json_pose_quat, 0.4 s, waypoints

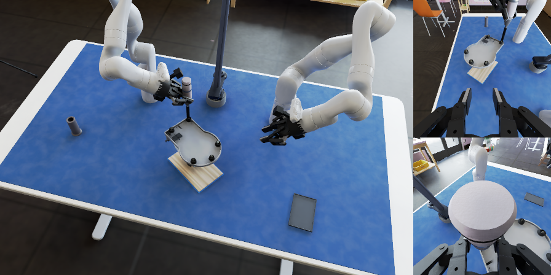R 307 -59 337, -38 67 -64, 87 50 0, 35. L 418 270 350, 0 -72 -70, -100 0 0, 39. Camera 1166 220 1309, -57 -13 -81, -24 97 2
{"right": {"position": [0.307, -0.059, 0.337], "rotation": [0.368, -0.453, -0.783, -0.215], "gripper": 0.035}, "left": {"position": [0.418, 0.270, 0.350], "rotation": [0.275, 0.652, -0.651, 0.275], "gripper": 0.039}}

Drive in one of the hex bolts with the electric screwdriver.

{"right": {"position": [0.308, -0.059, 0.341], "rotation": [0.368, -0.452, -0.783, -0.215], "gripper": 0.000}}
